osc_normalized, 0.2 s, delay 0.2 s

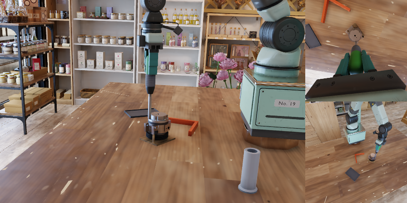R 436 93 251, -1 0 -100, -40 92 0, 33. Camera 312 1167 430, 10 -96 -26, -99 -11 3

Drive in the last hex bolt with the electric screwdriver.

[-0.008, 0.001, 0.116, 0.000, 0.000, 0.000, 0.50]
